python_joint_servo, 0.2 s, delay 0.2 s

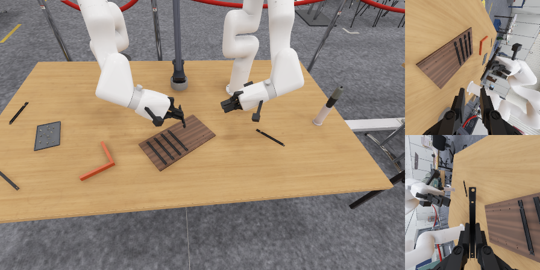R joints 49 -1 -28 140 83 54 -52, 426 -22 948, -1 87 -50, 20 -49 -85, 9. L joints -8 -9 -1 146 65 76 -33, 405 184 962, 1 -89 -46, 25 -44 86, 26. Camera 1005 -18 1514, -63 11 -77, 11 99 6
right.servo_j([0.858, -0.017, -0.491, 2.438, 1.441, 0.950, -0.907])
right.gripper.move(0.009)
left.servo_j([-0.146, -0.152, -0.015, 2.555, 1.135, 1.318, -0.570])
left.gripper.move(0.026)

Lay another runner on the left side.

right.servo_j([0.924, -0.025, -0.391, 2.413, 1.139, 0.685, -0.685])
right.gripper.move(0.000)
left.servo_j([-0.196, -0.182, -0.009, 2.527, 0.877, 1.183, -0.332])
